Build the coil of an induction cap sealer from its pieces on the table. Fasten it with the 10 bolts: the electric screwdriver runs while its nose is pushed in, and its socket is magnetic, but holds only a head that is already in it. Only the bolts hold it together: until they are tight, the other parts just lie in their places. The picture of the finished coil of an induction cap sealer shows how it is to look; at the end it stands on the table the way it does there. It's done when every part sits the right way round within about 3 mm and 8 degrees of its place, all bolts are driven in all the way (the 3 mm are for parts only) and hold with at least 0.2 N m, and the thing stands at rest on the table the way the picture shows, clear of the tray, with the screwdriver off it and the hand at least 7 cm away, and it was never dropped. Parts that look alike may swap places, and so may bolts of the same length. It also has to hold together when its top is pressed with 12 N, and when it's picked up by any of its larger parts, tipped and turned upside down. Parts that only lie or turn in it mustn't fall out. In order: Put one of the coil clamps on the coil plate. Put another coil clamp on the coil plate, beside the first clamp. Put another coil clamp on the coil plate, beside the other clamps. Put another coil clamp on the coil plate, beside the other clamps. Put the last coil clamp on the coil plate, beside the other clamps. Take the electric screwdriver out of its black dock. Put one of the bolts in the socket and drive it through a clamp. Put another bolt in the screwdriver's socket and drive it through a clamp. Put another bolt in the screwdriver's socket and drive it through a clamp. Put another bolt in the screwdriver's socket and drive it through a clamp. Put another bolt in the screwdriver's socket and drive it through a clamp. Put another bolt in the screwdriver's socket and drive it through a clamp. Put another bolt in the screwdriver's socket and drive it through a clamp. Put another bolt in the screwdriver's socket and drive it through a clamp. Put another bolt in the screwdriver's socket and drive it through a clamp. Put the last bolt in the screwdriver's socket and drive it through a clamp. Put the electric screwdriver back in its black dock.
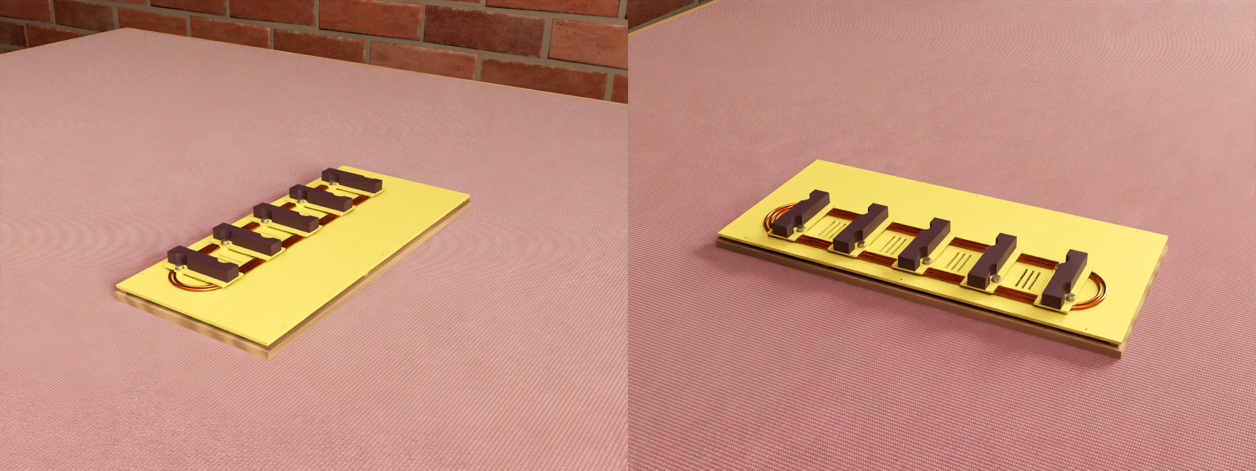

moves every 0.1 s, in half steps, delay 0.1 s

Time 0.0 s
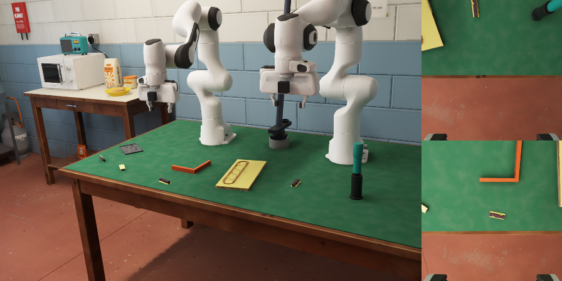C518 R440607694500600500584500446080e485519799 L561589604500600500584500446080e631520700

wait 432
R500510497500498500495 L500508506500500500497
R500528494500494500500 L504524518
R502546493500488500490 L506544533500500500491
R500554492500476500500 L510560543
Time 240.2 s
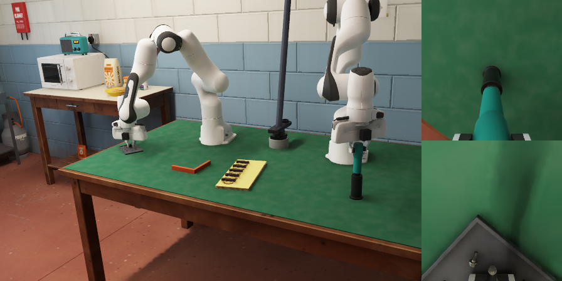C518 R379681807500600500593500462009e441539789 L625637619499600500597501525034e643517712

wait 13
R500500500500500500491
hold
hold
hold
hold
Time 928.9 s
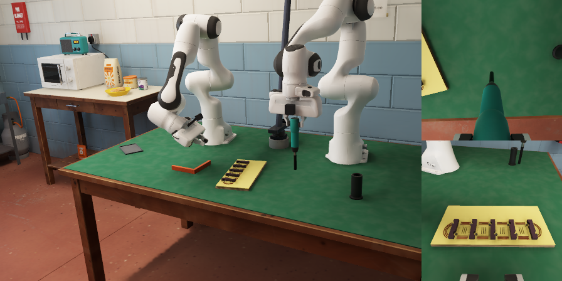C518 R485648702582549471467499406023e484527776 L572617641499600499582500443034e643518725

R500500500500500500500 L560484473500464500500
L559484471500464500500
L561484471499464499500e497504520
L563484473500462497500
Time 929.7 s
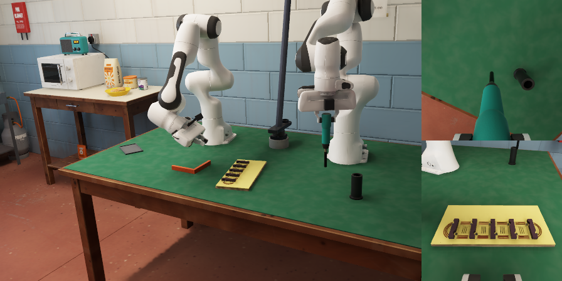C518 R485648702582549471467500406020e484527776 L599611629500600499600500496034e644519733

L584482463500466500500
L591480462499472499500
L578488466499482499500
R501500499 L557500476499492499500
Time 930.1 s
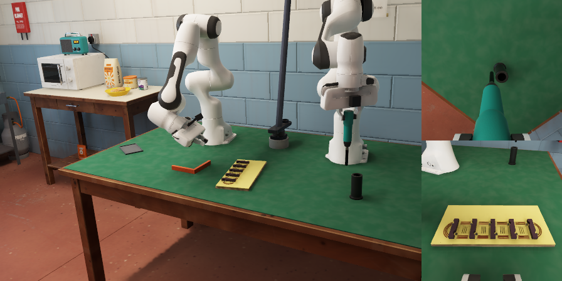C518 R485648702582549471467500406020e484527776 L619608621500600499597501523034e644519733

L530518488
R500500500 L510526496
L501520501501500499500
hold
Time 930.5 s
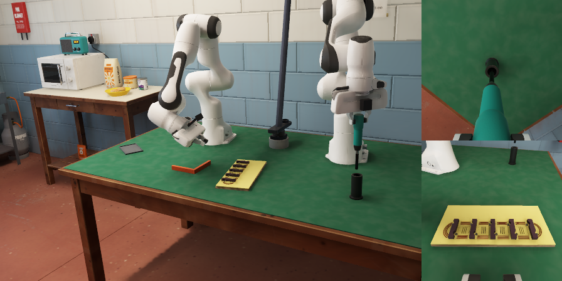C518 R485648702582549471467500406020e484527776 L625612619500600499597500525034e644518730

hold
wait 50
L499500499
L499514499
L500536497497500500500
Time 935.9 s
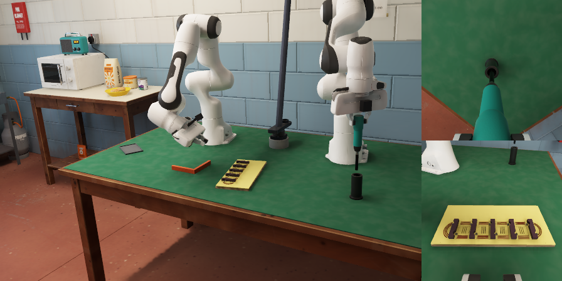C518 R485648702582549471467500406020e484527776 L625612619500600499597500525034e644518730

L500556497
L500570497
L499568499
L500558500
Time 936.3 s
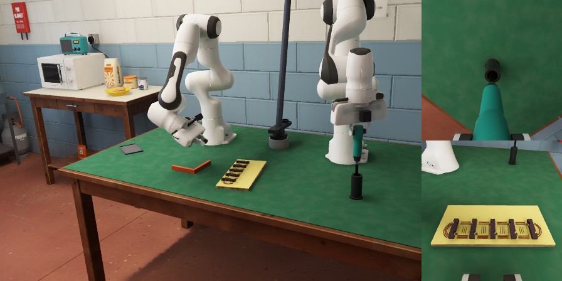C518 R485648702582549471467500406020e484527776 L624623618500600498597500525034e643517723

L500542500
L501532501
L500524500
L500520503
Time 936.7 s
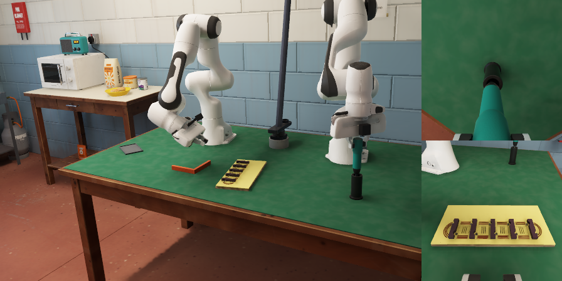C518 R485648702582549471467500406020e484527776 L624634618500600498597500525034e642517716

L500516503
L499508501
L497504500
hold
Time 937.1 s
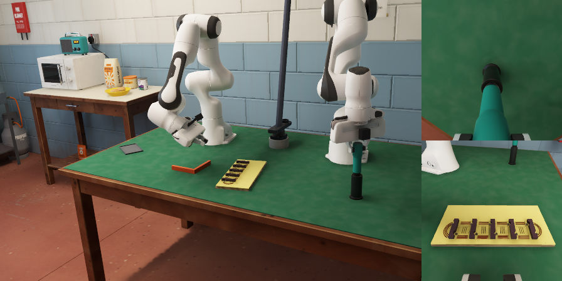C518 R485648702582549471467500406020e484527776 L625637619501600498597499525034e641517713

hold
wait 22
L497500500500500503528
L497502500
hold
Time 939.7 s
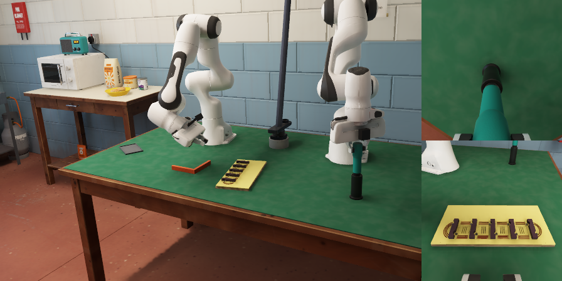C518 R485648702582549471467500406020e484527776 L625637619502600498597499525036e641517713

hold
hold
L501490501
L501474499
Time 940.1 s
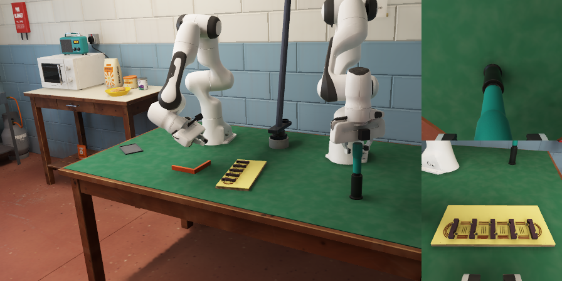C518 R485648702582549471467500406020e484527776 L624637619501600498597500525062e641517713

L503452497
L503434500
L504426510
L505428528
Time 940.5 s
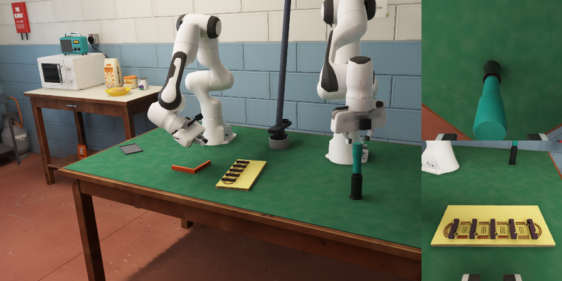C518 R485648702582549471467500406020e484527776 L625626619500600498597500525062e642517720

L509440547
L512456558
L512470555
L506480541
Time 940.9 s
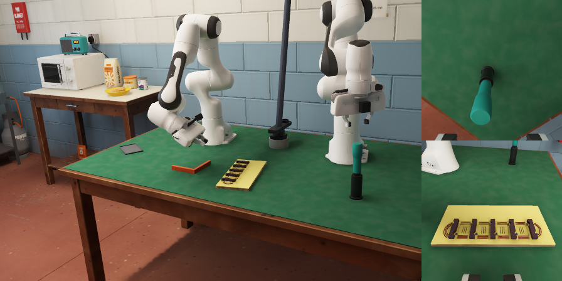C518 R485648702582549471467500406020e484527776 L627614629500600497597500525062e645520738

L502490523
hold
L500500503
hold
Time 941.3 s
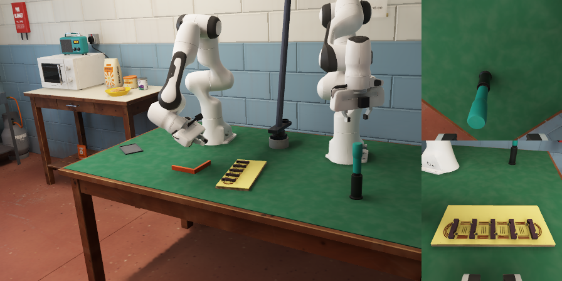C518 R485648702582549471467500406020e484527776 L627612633500600497597500525062e647523746

L500500500
hold
hold
hold
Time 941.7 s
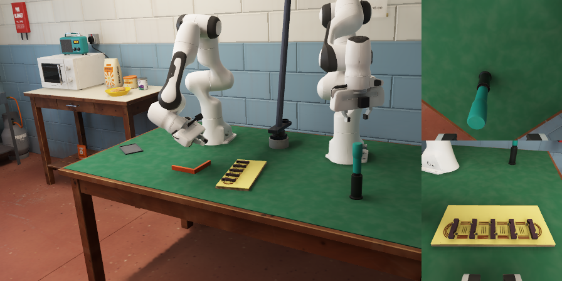C518 R485648702582549471467500406020e484527776 L627612633501600498597500525062e647523746

hold
hold
hold
hold
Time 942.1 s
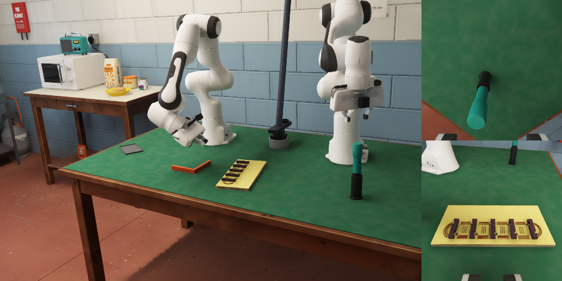C518 R485648702582549471467500406020e484527776 L627612633501600498597500525062e647523746

done
